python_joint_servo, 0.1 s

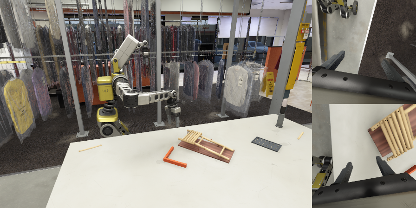R joints 81 89 -86 113 82 -84 4, 363 -437 109, 7 -8 -99, 35 -93 10, 70. L joints -7 128 23 80 127 -108 7, 360 439 416, 0 0 -100, -1 100 0, 110. Torso joints 345. Base. Camera -16 -1430 630, 24 91 -34, 97 -26 -2
right.servo_j([1.419, 1.547, -1.496, 1.965, 1.433, -1.473, 0.070])
right.gripper.move(0.070)
left.servo_j([-0.117, 2.235, 0.408, 1.393, 2.211, -1.886, 0.114])
left.gripper.move(0.110)
torso.move(0.345)
base.move(0.000, 0.000, 0.000)

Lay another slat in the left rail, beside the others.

right.servo_j([1.409, 1.552, -1.490, 1.994, 1.507, -1.489, 0.161])
